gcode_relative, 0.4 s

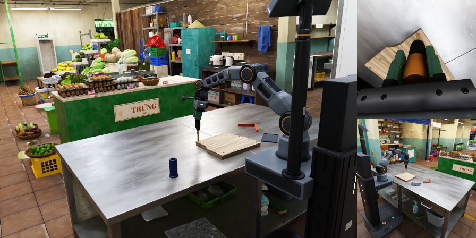R 629 140 949, 9 18 -98, 91 -42 1, 32. Base. Camera -700 1111 1415, 81 -51 -28, -54 -84 -4

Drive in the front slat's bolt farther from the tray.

G91 G1 X0.0 Y0.0 Z0.0 A0.0 B0.0 C0.0 S0.2
